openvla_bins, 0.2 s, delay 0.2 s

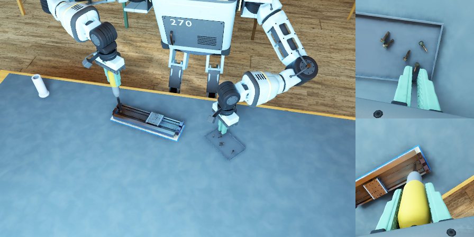R -249 -148 1183, 1 64 77, -80 -45 39, 34. L 186 45 1256, 1 65 76, -51 -65 56, 10. Base. Camera 1013, -1 -65 -76

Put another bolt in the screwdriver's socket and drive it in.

127 129 127 128 128 128 1 128 129 129 128 128 128 23 128 128 128
